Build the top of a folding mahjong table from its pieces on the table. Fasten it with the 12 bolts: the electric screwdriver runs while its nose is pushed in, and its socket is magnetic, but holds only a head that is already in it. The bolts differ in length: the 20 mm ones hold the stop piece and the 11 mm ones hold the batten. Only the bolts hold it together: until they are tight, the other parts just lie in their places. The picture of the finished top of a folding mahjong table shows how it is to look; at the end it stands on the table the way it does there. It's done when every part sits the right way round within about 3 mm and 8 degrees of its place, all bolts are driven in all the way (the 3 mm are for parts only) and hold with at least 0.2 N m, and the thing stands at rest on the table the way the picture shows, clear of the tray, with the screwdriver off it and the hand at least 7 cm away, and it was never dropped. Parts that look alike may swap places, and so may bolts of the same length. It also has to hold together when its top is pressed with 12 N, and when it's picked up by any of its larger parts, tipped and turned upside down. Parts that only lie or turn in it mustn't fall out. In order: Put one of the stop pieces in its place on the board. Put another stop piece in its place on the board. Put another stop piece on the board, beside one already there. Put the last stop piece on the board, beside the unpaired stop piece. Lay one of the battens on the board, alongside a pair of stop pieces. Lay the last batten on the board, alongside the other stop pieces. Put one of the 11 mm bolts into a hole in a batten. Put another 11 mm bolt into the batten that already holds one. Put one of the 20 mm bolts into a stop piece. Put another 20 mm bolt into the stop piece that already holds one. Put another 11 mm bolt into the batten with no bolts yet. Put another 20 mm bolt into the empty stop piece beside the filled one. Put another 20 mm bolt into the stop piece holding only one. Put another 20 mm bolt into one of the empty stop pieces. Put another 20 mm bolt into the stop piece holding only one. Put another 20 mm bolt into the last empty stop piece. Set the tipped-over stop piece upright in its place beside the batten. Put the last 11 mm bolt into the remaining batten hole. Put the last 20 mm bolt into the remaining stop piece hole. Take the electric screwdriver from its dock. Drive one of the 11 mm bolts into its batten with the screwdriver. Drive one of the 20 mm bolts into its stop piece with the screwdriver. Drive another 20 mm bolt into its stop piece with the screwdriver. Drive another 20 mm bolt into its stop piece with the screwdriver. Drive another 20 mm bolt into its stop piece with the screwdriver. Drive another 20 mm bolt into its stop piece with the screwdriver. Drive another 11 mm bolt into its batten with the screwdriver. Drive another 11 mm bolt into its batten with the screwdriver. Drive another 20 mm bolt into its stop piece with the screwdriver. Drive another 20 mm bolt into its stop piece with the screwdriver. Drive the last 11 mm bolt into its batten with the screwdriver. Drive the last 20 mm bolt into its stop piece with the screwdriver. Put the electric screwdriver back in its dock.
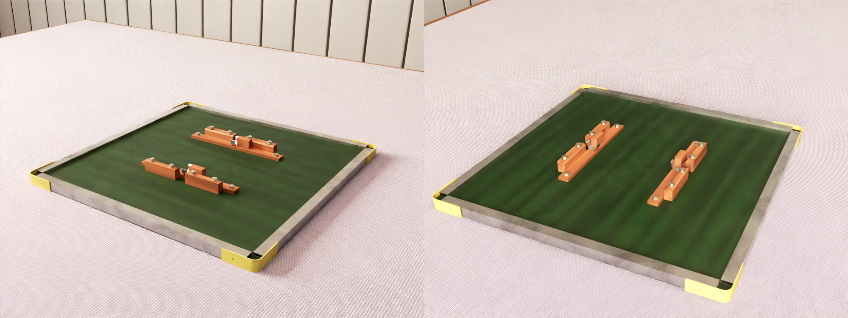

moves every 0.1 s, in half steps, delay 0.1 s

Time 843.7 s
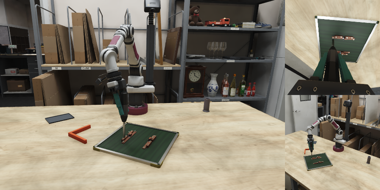C514 R483572451527595488541500591033

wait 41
R496504501
R494510502501500502500
R494514502
R497514499
R499512498
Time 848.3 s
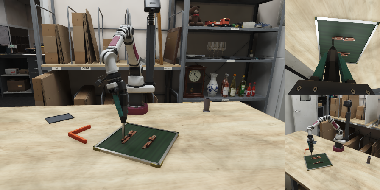C514 R482574451527596488541500591033

R500508500
R500506500
R500504500
R500504500
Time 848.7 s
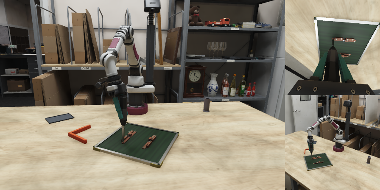C514 R482576451526596488541500591033

R501504502
R498506501
hold
R500506500
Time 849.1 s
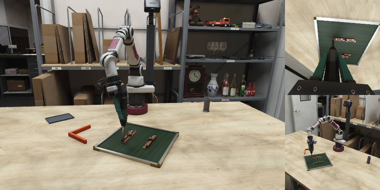C514 R482577451527596488541500591033

R501508502
hold
R500506500
R500506500
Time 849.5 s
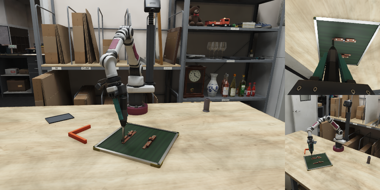C514 R482577451527596488541500591033

R500508500
R500508500
hold
hold
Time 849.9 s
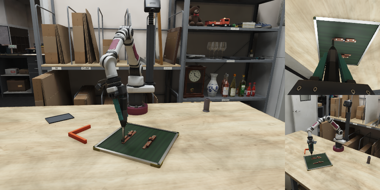C514 R482578451527596488541500591033

hold
hold
hold
hold
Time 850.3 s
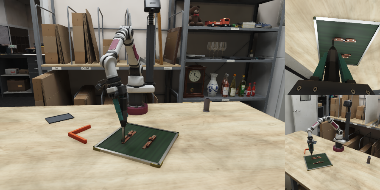C514 R482578451527596488541500591033

hold
hold
R500506500
hold
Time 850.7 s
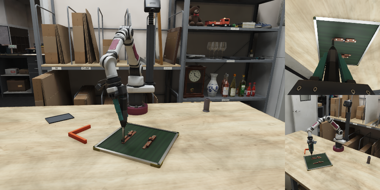C514 R482578451527596488541500591033

hold
hold
hold
R498506501
